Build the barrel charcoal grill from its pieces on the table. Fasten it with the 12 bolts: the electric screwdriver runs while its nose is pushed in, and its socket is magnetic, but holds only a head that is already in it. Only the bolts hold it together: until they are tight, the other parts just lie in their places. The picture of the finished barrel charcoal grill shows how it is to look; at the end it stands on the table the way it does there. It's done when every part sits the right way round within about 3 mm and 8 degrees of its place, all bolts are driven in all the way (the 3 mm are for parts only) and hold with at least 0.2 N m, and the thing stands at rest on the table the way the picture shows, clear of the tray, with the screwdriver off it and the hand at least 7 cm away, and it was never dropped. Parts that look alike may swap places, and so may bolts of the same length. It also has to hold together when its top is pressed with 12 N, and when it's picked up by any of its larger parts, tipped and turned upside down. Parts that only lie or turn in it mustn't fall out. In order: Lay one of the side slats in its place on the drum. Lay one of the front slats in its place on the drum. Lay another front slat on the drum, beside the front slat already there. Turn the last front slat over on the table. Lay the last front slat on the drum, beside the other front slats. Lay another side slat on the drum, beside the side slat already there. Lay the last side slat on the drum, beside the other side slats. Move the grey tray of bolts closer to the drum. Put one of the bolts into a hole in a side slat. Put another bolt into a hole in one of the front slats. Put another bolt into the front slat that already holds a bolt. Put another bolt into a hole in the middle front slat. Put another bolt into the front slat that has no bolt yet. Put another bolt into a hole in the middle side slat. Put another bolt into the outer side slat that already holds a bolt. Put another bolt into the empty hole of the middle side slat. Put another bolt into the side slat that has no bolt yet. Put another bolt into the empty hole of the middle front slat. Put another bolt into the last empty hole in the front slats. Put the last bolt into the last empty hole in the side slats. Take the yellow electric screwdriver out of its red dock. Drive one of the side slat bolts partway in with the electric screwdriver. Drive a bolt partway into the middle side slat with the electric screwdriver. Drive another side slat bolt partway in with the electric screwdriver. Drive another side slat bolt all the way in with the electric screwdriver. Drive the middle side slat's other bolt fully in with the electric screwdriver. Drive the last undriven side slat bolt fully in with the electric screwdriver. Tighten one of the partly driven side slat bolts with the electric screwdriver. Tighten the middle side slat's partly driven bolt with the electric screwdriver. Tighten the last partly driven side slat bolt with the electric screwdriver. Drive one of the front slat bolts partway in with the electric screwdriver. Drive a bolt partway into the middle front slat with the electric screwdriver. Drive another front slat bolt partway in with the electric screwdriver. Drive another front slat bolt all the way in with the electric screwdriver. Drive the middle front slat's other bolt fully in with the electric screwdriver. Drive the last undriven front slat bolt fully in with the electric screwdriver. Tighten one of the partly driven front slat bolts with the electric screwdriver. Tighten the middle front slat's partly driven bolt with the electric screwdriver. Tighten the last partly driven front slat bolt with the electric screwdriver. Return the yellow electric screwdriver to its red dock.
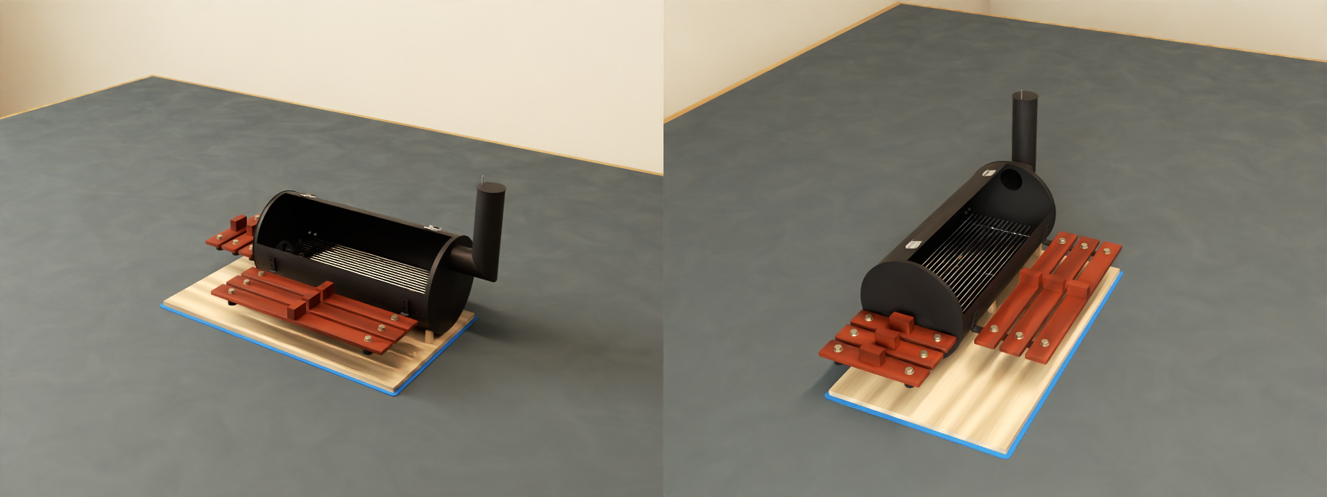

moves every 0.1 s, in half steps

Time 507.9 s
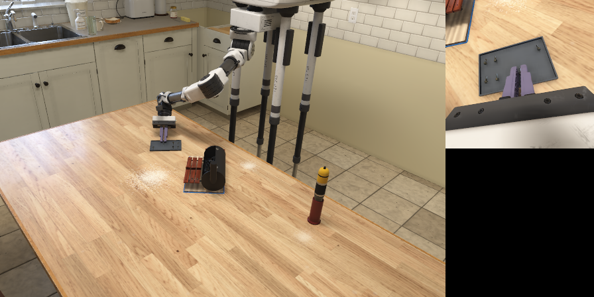C530 R439719641504562421400500495006e495642632

R500480498e495472497
R507458491506508501500e510438482
R516442484514518500500
R525446474520524499500
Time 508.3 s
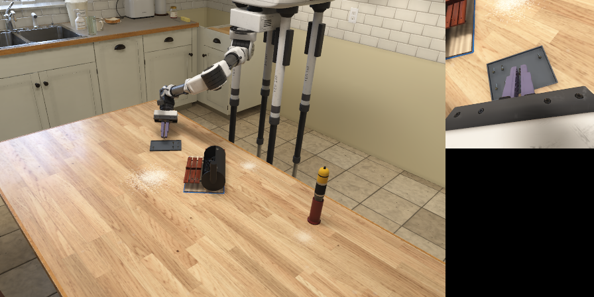C530 R441710639498567426400500503006e499631628

R530466467522528497500
R533482463522530497500
R535486461523532495500
R537488460523532495500e615452488
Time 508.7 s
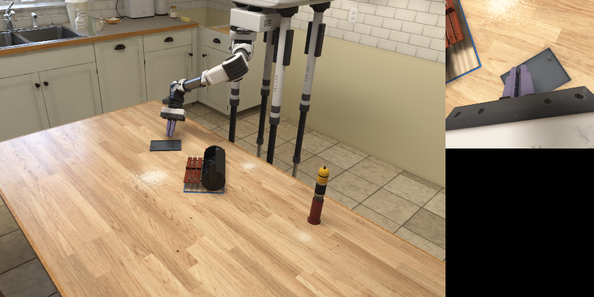C530 R449706631485578440403501526006e520618622

R537492458523530495500
R537494458521530493500
R537496458521530491500
R539496458521530489500
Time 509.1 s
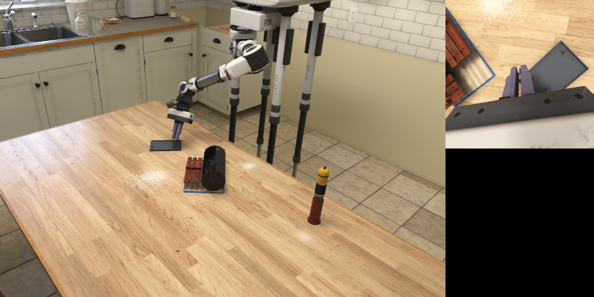C530 R457705623478588457411500546006e541608623

R540496456520530487500
R540498456520530487500
R539498458520532487500e538468515
R539498458518532485500e542496510
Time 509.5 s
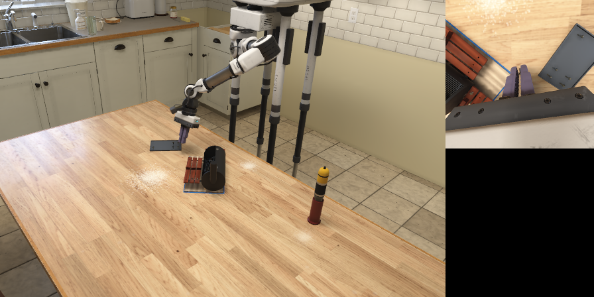C530 R465704614479595476424500565006e552598626

R538498456516532484500e537512507
R539502458516530484500
R539500458516530482500
R537500460515532480500
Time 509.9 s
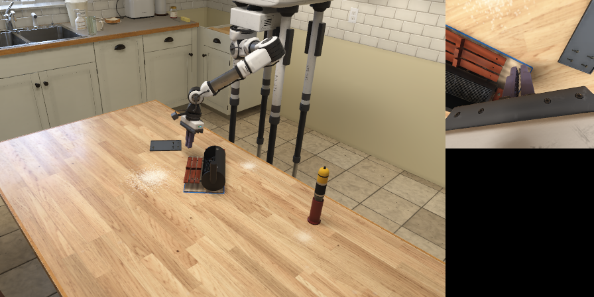C530 R474704605488599491440500580006e557600627

R535502461513532480500
R535502463511532480500
R535502463509532479500
R531502465509530479500
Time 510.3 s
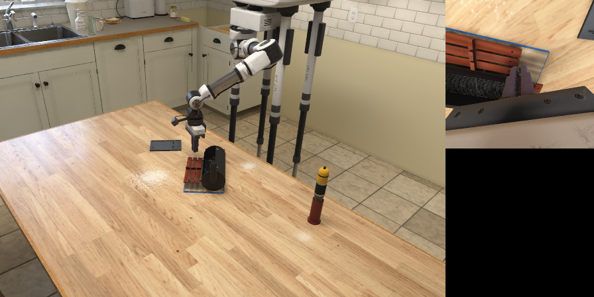C530 R481704597502600500461500592006e555602626

R528504468509528479500
R521506477506524483500
R514508486502516488500
R509506493501508492500
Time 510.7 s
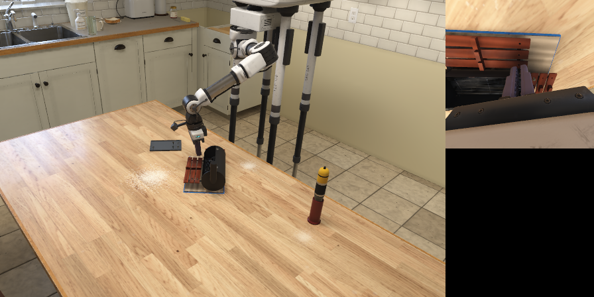C530 R485706592513599503475500597006e550604625

hold
hold
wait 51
R500506500
R500512500
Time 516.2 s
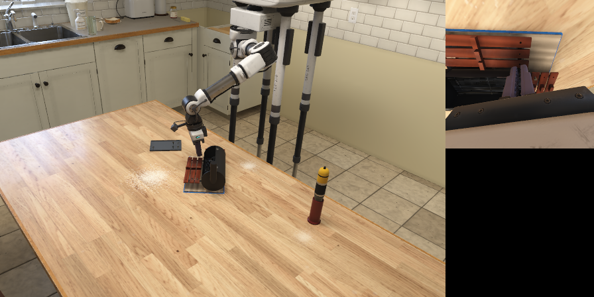C530 R485706592514599503475500597006e549605624

R500516500
R502516500
R500512500
R500508500
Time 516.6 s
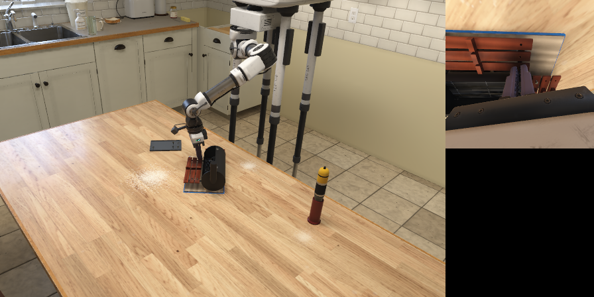C530 R486709592514599504475500597006e548607624

R500504500
R500504500
R500502500
R502502500
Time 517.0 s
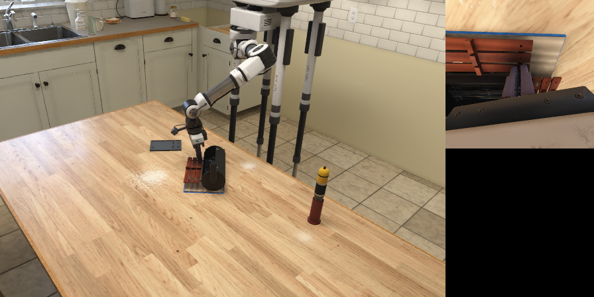C530 R485710592514599504475500597006e548607624

hold
hold
R500500502503500492500
R500502500505500481500
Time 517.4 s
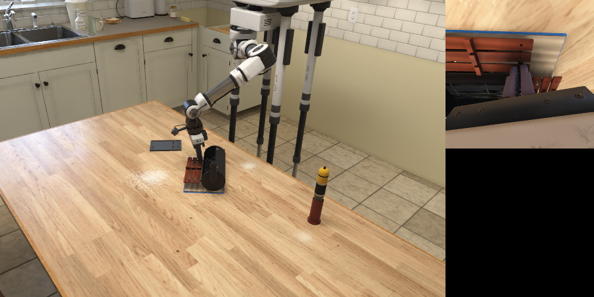C530 R486710592515599504475500597006e547607624

R496504499506500473500
R494504499506500473500
R496502501504500483500
R500500500
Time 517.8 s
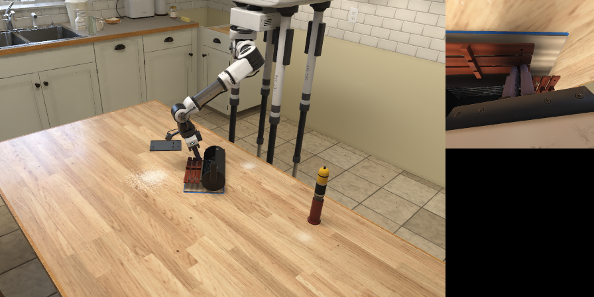C530 R485711592532594508475500597006e536610622

hold
hold
hold
R500500500500500500505
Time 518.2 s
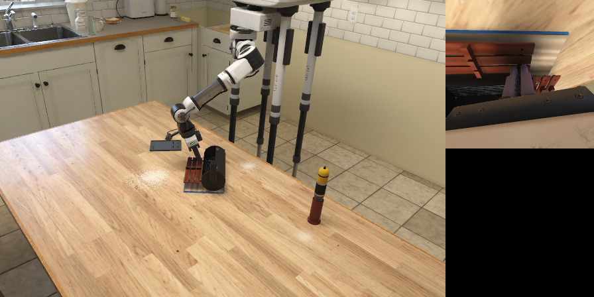C530 R485711592532594508475500597006e536610622

hold
hold
hold
hold
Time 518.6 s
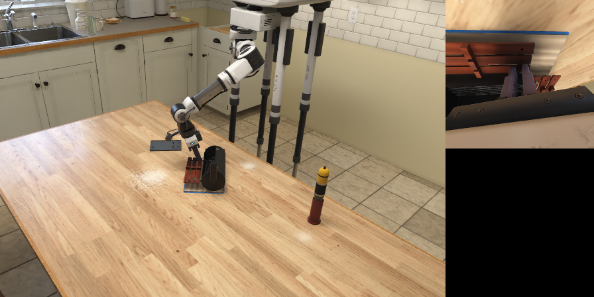C530 R485711592532594508475500597011e536610622

hold
hold
hold
hold
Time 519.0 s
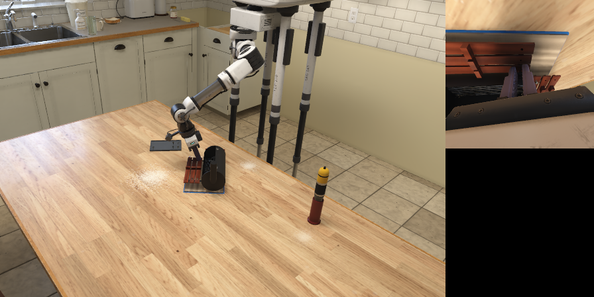C530 R485711592532594508475500597011e536610622

hold
hold
hold
hold
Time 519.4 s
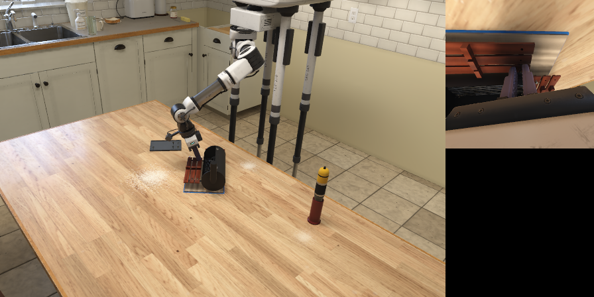C530 R485711592532594508475500597011e536610622

hold
hold
hold
hold
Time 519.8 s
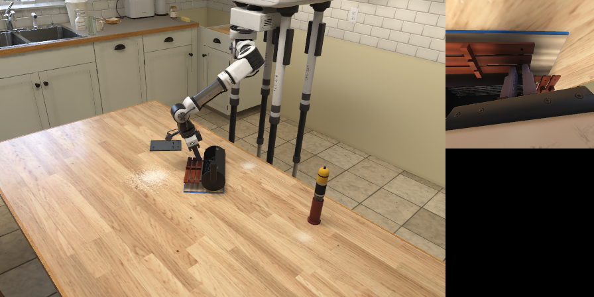C530 R485711592532594508475500597011e536610622

hold
hold
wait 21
R500492500
R498480500
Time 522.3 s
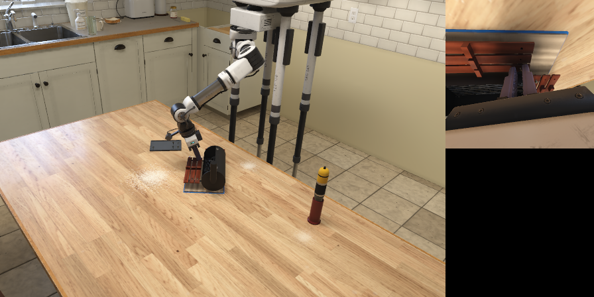C530 R485710592532594508475500597011e536609622

R491478507497492507500
R480484517494480515500
R473490522493472521500
R467494525493470523500
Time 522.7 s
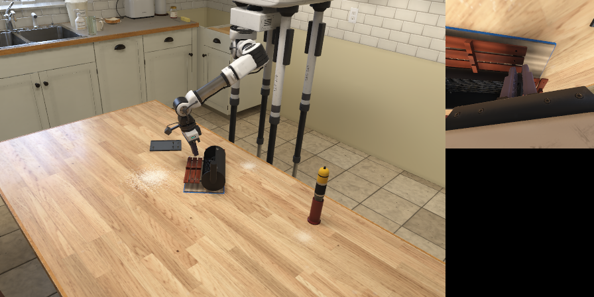C530 R481706595520598508461501592011e540606623

R465498527491470521500
R464498529489472522500
R462498530489472522500
R462498530487470520500
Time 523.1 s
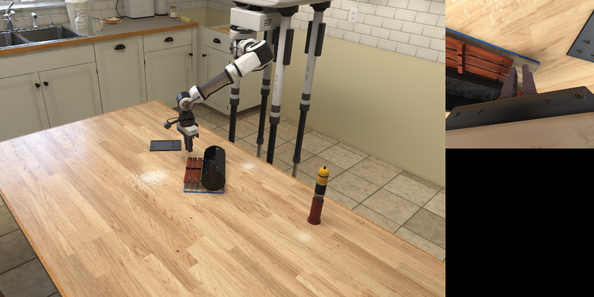C530 R473706602504600502442500581011e545603624

R462500532486470518500
R460500532484470518500
R458500530482470519500
R458500532482472517500
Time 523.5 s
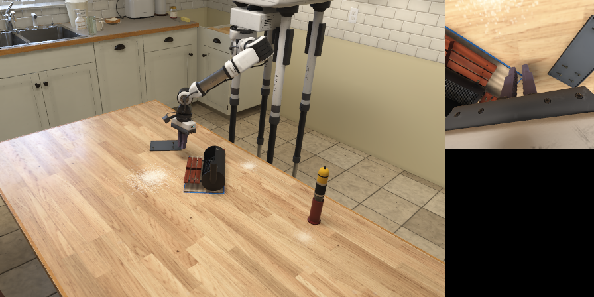C530 R464706608491599489425501567011e545599625

R458500534482472515500e486502498
R458500534482470515500e489524493
R458500532482470515500
R458502532480470513500
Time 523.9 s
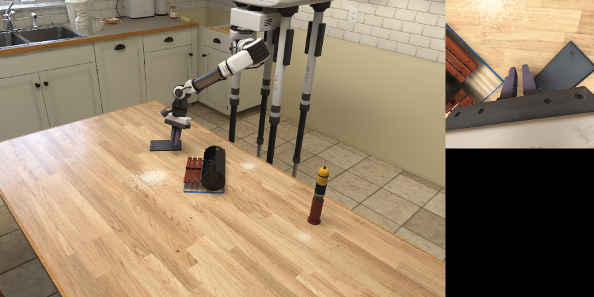C530 R455706615485595473413500549011e541601624

R458502532479470511500
R458502534479470509500
R458502532477470509500
R458504530477470509500
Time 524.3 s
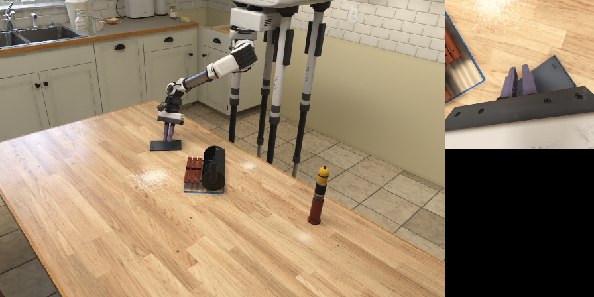C530 R446706622487588455404500529011e529606623

R460506530477470507500
R460506532476470503500
R462504532476470503500
R462504530476470501500
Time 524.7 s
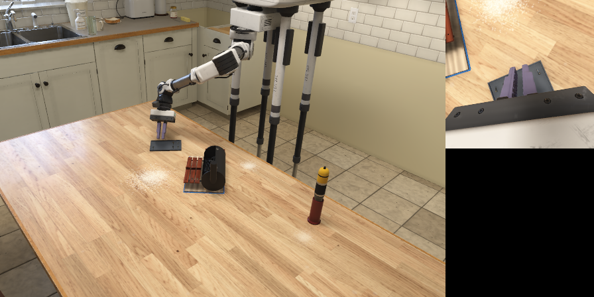C530 R438707628496579439400500507011e510614624

R463506527476470501500
R463510527476470499500
R467516527477472497500e404532546
R471520524477474497500
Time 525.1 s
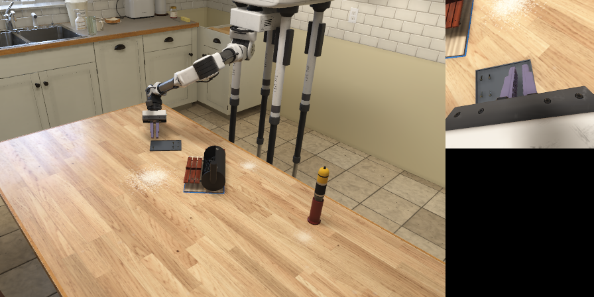C530 R430710634511567427401500486011e489622632

R478522517482480499500
R488526512490486497500
R495520505496492499500
R498508502498498500500
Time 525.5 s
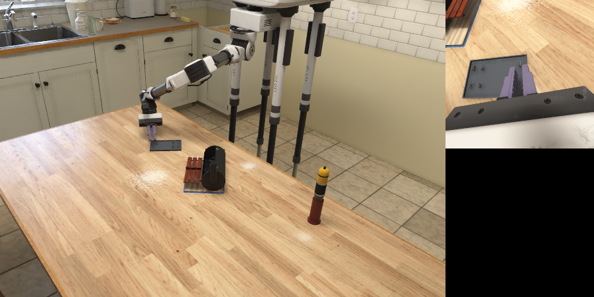C530 R428714636519562424403500476011e480629638

hold
R500500500
hold
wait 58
R500496500
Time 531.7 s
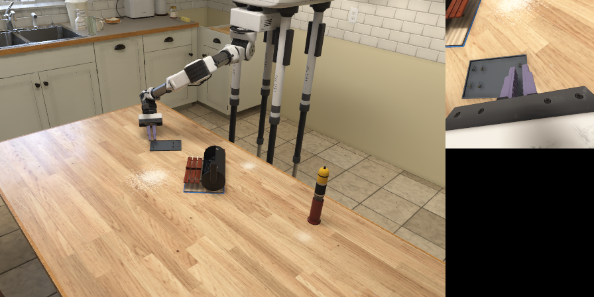C530 R428714636518562423403500477011e480629638

R500486500
R500478498506500501500
R499478494521502503500
R497484492531504508503
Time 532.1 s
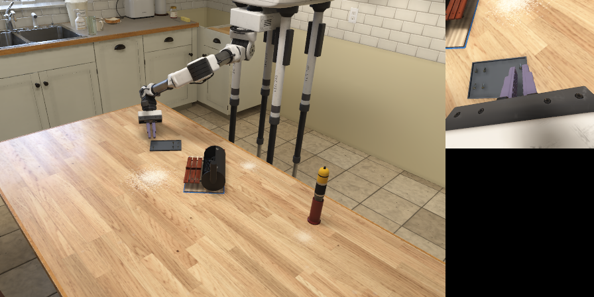C530 R427711636517567427403500478011e483626636

R495492493538506509500
R495496491540506509497
R495498491539506507500
R495500491539506507496
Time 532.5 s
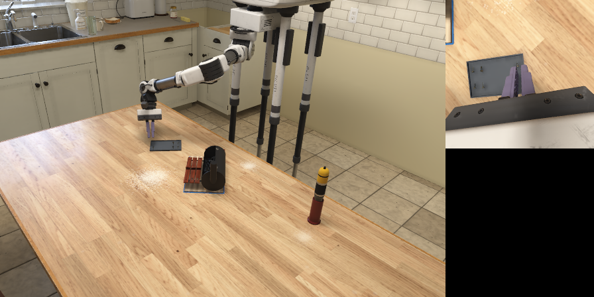C530 R426710634509587451402500483006e496623629

R493502491539506507500
R493502491539506507500
R495504493539506505500
R497508490537504505497
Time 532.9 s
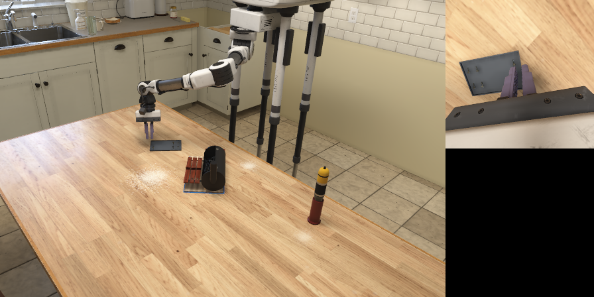C530 R425710632504597474401501486010e506626625

R495512491537504505500
R495516493533506505500
R495520497525504505500
R500520498514502502500
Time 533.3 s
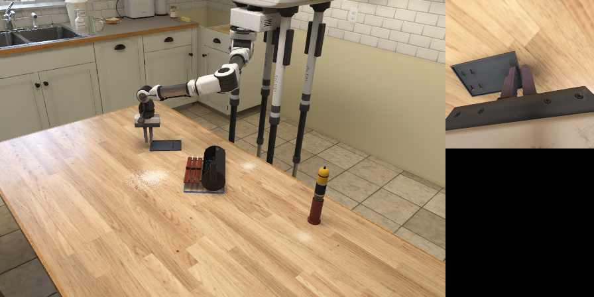C530 R424714631500600499401500490010e511632624

R500512500
hold
hold
hold
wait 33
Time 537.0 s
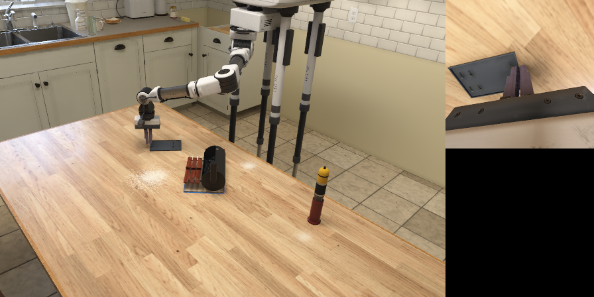C530 R424715631500600500400500490005e512634624

R500504500
R500512500
R500520500
R500524500
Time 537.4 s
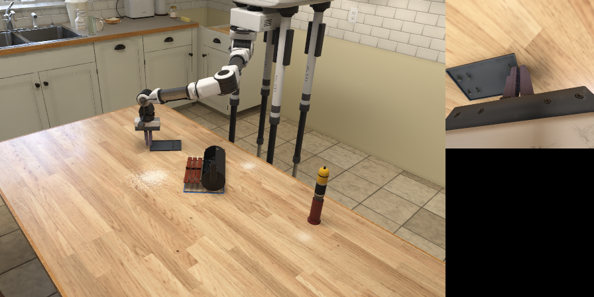C530 R424717631500600500401500490005e511635625

R502522500
R506514501
R508506501
R508502501
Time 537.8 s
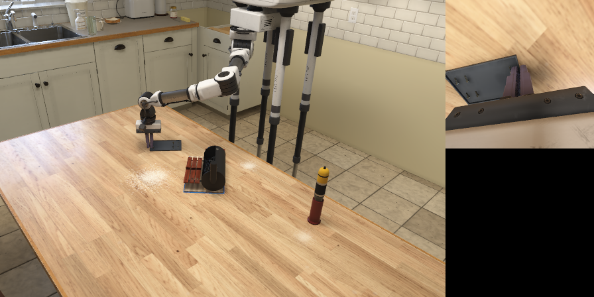C530 R425720631500600500400500490005e512636625

R508500501
R508500501
R508500501
R508500499
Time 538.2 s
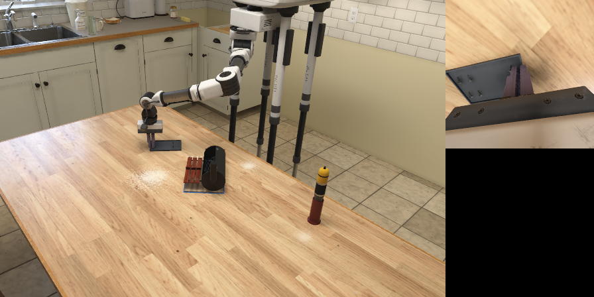C530 R427720631500600500400500490005e514636624

R510498499
R510498501
R504494501
R498484500
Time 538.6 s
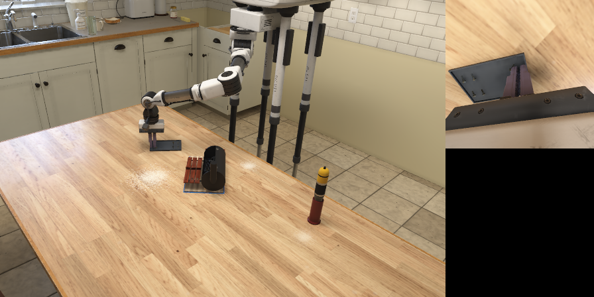C530 R428719631500600500401500490005e515636624

R496478499
R496476499
R496480501
R496486501
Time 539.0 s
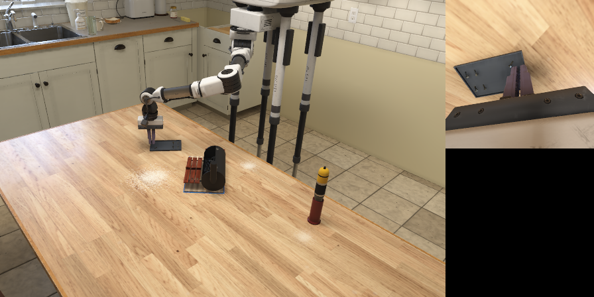C530 R428715631500600500401500490005e515633624

R498492500
hold
hold
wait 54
R500498500498502498500
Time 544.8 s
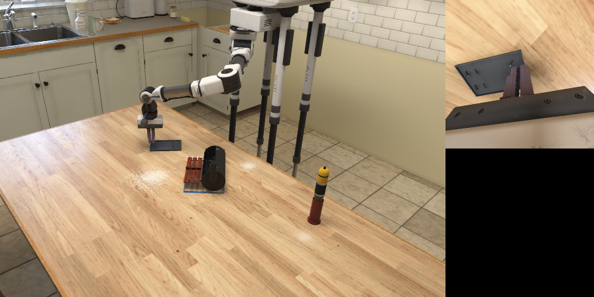C530 R427714631500600500400500490005e515633624

R502494500492508499500
R504492501484514500500
R507492503478518499500
R507494505474522500500
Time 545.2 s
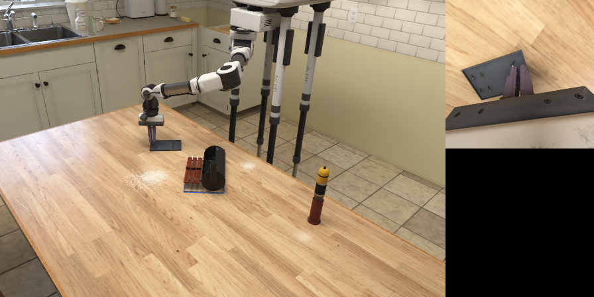C530 R428712631500599487400500501005e514629623

R509498505474524502500
R511498505474522502504
R511498505472522504500
R509500505472524504505
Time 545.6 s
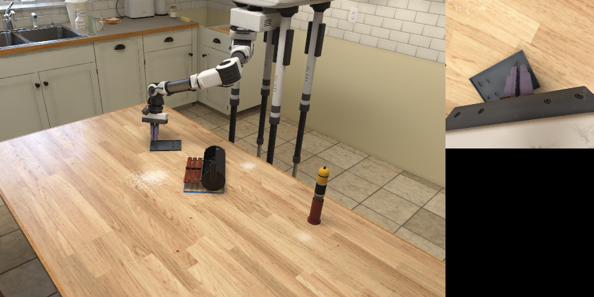C530 R430712632494594468402500518005e513624623

R510502503473524506500
R508500503473522508500
R510500503473522508500
R509500505475522510500
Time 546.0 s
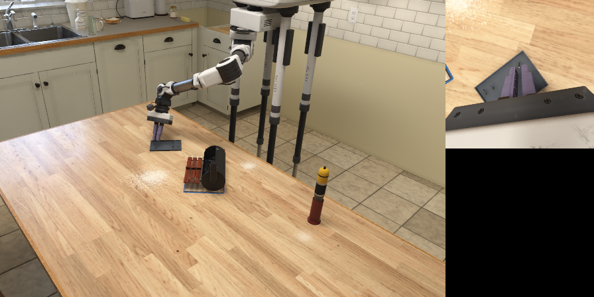C530 R432712633482586451406500535009e514622623

R509502505475524510500
R511502505475524512500
R511502505476522514505e506498499
R508504503476522514500
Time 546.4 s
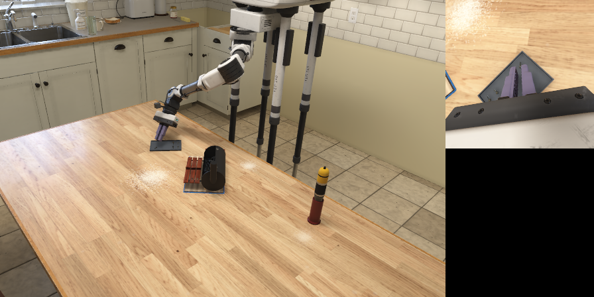C530 R434713634466573441413500550010e516621623

R507506503478522513500e496496501
R507510507482520513497e453454513
R506516511487516508500e386404538
R502508502491508505500e367392559
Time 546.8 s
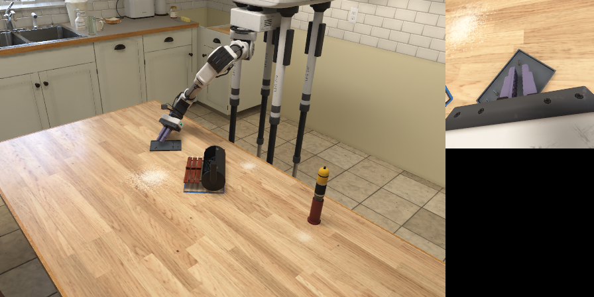C530 R436715635452563438421501561011e505612626

R499496494e417430544
R501498496
hold
hold
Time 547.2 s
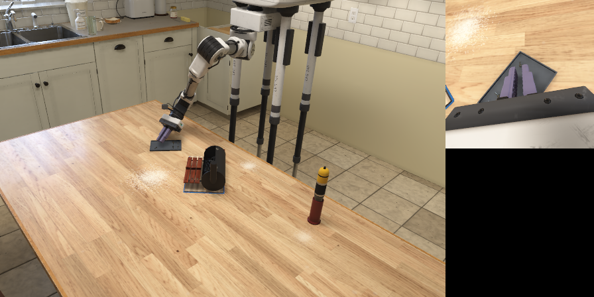C530 R436715634452562438421500561011e494603632

hold
hold
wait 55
R497500496
R490506489
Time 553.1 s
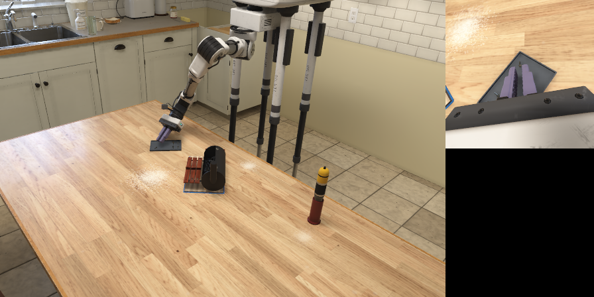C530 R436715634452562438421501561011e494603632

R485510482
R481516478
R483516480
R490514489
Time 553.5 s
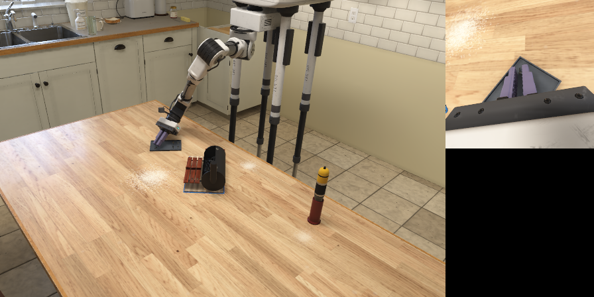C530 R432718630452562437421501561011e494606631

R495510497
R498506498
R500504498
hold
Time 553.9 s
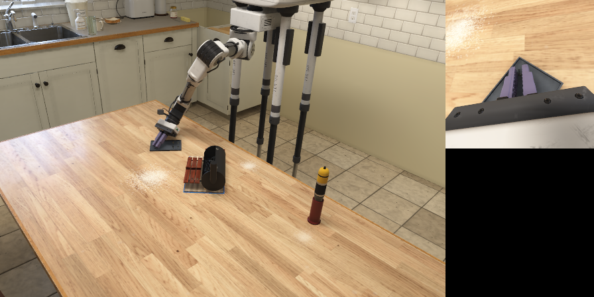C530 R431719630452562438421501561011e494607631

R500500500
hold
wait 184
R502502498500500498497
hold
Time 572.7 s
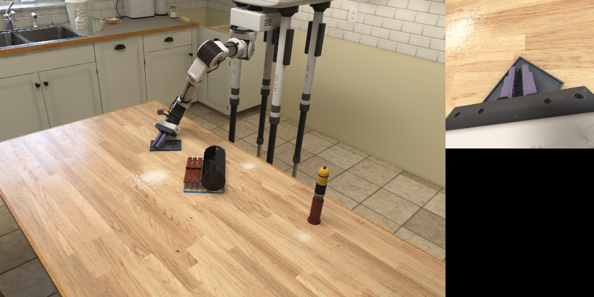C530 R432719629453562437421501561011e494607631

hold
R500500500500500500497
hold
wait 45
R500496500
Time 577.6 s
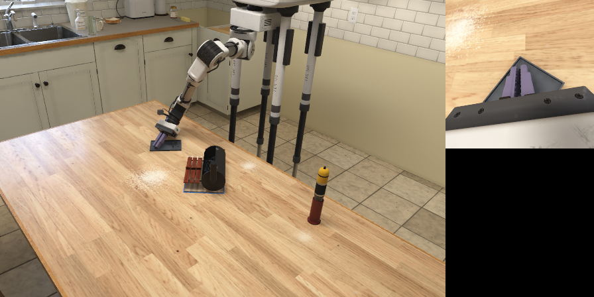C530 R432719629453562437421501561006e494607631

R500488500e515496494
R505470495504498497500e538484486
R516446488509498493500e568458480
R531438477516498488500e592442479
